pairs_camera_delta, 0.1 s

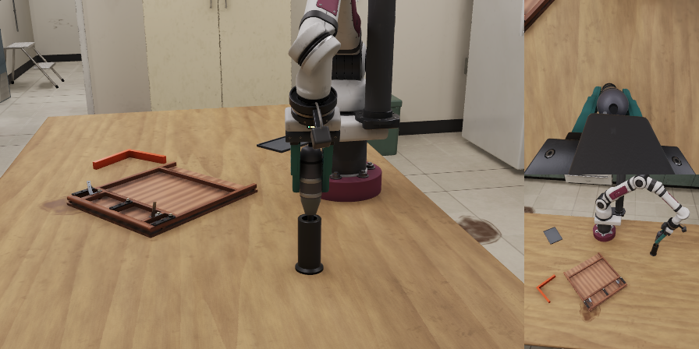R 79 15 1004, 3 77 64, 100 -1 -3, 35. Camera 1254, -2 -95 -33

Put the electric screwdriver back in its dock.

position x=+0 y=+2 z=+1 rotation rx=+0.0 ry=+0.0 rz=+0.1 grip=-35
